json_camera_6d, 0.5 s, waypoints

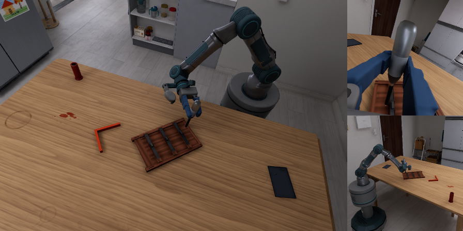R 77 -3 885, 20 84 -50, -96 7 -27, 29. Base. Camera 887, 9 -61 -79
{"arm": {"position": [0.077, -0.003, 0.885], "rotation": [0.195, -0.531, -0.824, -0.960, 0.066, -0.270], "gripper": 0.029}, "base": [0.000, 0.000, 0.000]}

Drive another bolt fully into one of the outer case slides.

{"arm": {"position": [0.012, -0.033, 0.919], "rotation": [0.092, -0.587, -0.805, -0.991, 0.025, -0.131], "gripper": 0.000}, "base": [0.000, 0.000, 0.000]}
